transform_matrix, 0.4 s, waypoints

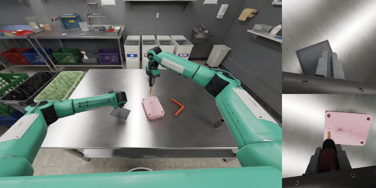R 704 -100 256, 0 1 -100, -89 -46 0, 30. L 639 173 70, 42 29 -86, 63 -77 4, 8. Base. Camera 138 -2 709, 70 -2 -72, -3 -100 0
right matrix: 0.464 -0.886 -0.005 0.704 -0.886 -0.464 0.007 -0.100 -0.008 0.001 -1.000 0.256; gripper: 0.030
left matrix: 0.653 0.633 0.416 0.639 0.563 -0.773 0.292 0.173 0.506 0.043 -0.861 0.070; gripper: 0.008
base: 0.000 0.000 0.000

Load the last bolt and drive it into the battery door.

right matrix: 0.464 -0.886 -0.005 0.704 -0.886 -0.464 0.007 -0.099 -0.009 0.001 -1.000 0.257; gripper: 0.010
left matrix: 0.620 0.717 0.319 0.649 0.639 -0.697 0.325 0.205 0.456 0.002 -0.890 0.040; gripper: 0.009
